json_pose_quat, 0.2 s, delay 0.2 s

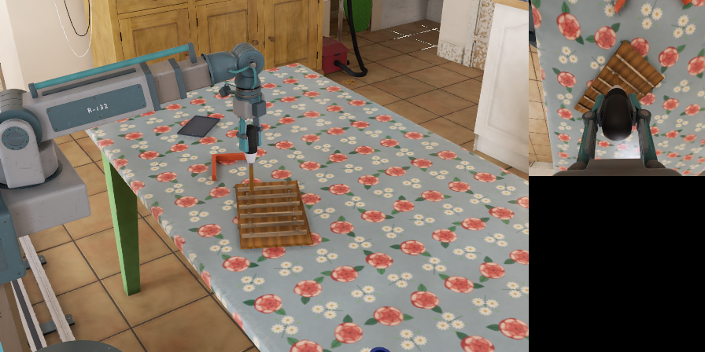R 589 -113 180, 0 0 -100, 97 26 0, 36. Base. Camera -124 -1386 914, 44 75 -50, 86 -52 -2
{"arm": {"position": [0.589, -0.113, 0.180], "rotation": [0.002, 0.608, 0.794, 0.000], "gripper": 0.036}, "base": [0.000, 0.000, 0.000]}

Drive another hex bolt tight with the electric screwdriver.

{"arm": {"position": [0.583, -0.110, 0.180], "rotation": [0.002, 0.608, 0.794, 0.001], "gripper": 0.020}}
